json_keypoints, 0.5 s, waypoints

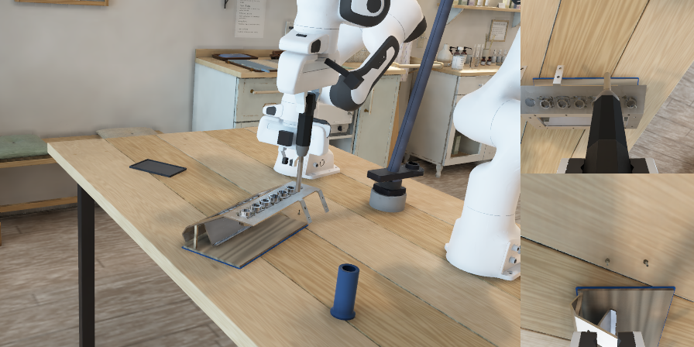R 289 -101 135, 11 5 -99, -42 91 0, 13. L 477 182 356, 0 -1 -100, 91 42 0, 28. Camera 1229 1119 595, -54 -78 -31, -83 55 8
{"right": {"points": [276.3, -107.1, 253.9, 296.4, -116.1, 134.8, 282.6, -86.0, 134.8]}, "left": {"points": [476.2, 184.1, 476.2, 498.5, 192.4, 356.1, 455.0, 172.5, 356.2]}}

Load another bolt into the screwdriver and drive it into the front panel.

{"right": {"points": [279.0, -106.2, 156.8, 299.6, -114.1, 37.7, 285.6, -84.1, 37.9]}, "left": {"points": [476.4, 184.1, 476.9, 485.9, 186.6, 356.9, 467.7, 178.3, 357.0]}}
